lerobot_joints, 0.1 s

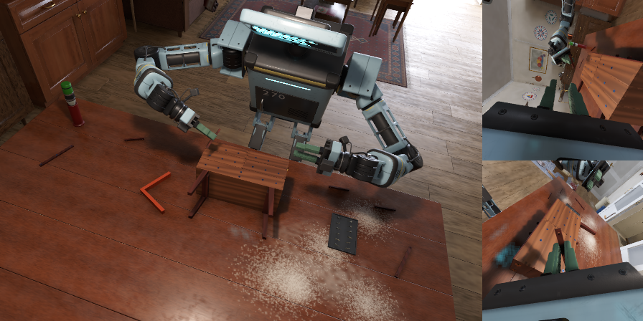R joints 102 68 -66 111 -45 60 -111, 468 -188 233, 0 88 -48, 62 38 69, 9. L joints 71 49 -33 114 -46 51 -148, 466 104 278, 0 -100 -1, 0 1 -100, 24. Torso joints 356. Base. Camera 1270 92 1019, -67 -14 -73, -30 95 9
{"right_j1.pos": 102.2, "right_j2.pos": 67.7, "right_j3.pos": -66.2, "right_j4.pos": 111.0, "right_j5.pos": -44.8, "right_j6.pos": 59.6, "right_j7.pos": -110.5, "right_grip.pos": 8, "left_j1.pos": 70.9, "left_j2.pos": 48.8, "left_j3.pos": -33.2, "left_j4.pos": 113.6, "left_j5.pos": -45.6, "left_j6.pos": 50.6, "left_j7.pos": -148.2, "left_grip.pos": 22, "t1.pos": 355.6, "forward.pos": 0.0, "left.pos": 0.0, "turn_left.pos": 0.0}

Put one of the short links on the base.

{"right_j1.pos": 97.4, "right_j2.pos": 64.0, "right_j3.pos": -62.9, "right_j4.pos": 115.8, "right_j5.pos": -43.8, "right_j6.pos": 50.0, "right_j7.pos": -119.4, "right_grip.pos": 0, "left_j1.pos": 71.0, "left_j2.pos": 48.7, "left_j3.pos": -33.3, "left_j4.pos": 113.8, "left_j5.pos": -45.7, "left_j6.pos": 50.5, "left_j7.pos": -148.0, "left_grip.pos": 22, "t1.pos": 355.6, "forward.pos": 0.0, "left.pos": 0.0, "turn_left.pos": 0.0}
